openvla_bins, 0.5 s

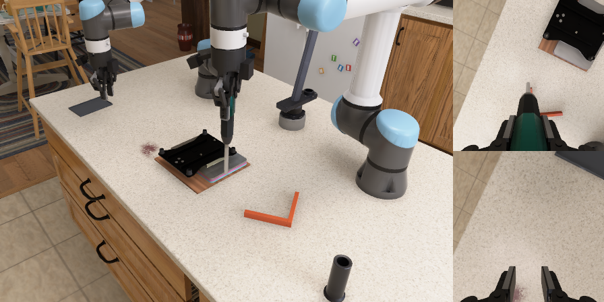R -412 -205 1332, -1 82 57, 34 -53 78, 30. L 3 -102 897, -1 82 57, 39 -53 76, 28. Camera 761, 1 -82 -57

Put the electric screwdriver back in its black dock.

128 128 128 128 128 128 89 194 170 72 128 128 128 0
